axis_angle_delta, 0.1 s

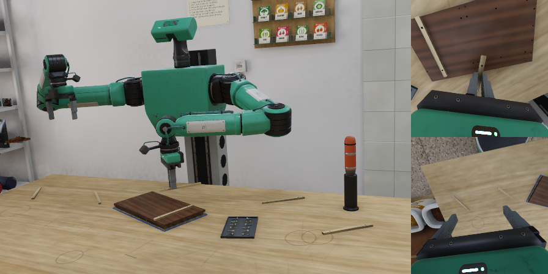R 473 -332 311, 0 0 -100, 0 100 0, 110. L 524 175 74, 0 0 -100, -73 -68 0, 9. Base. Camera 1797 937 528, -88 -43 -19, -42 90 -8

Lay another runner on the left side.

right position: 0.0 0.0 0.0
left position: 3.5 -1.7 -0.1; rotation: 0.00 -0.05 1.00 8.6; gripper: 0.0
base: 0.0 0.0 0.0
